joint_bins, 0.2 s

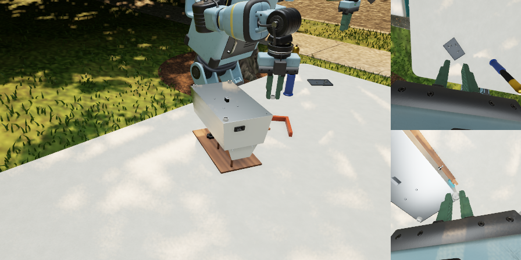R joints 107 49 -76 52 81 -97 -132, 596 -503 241, 0 0 -100, 72 69 0, 16. L joints 106 62 -70 118 95 -105 56, 419 300 296, -1 -1 -100, 0 -100 1, 25. Torso joints 451. Base. Camera 1075 -1260 620, -63 59 -51, 67 74 1

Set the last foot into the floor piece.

128 128 128 128 128 128 127 30 128 128 128 128 128 128 128 59 128 128 128 128
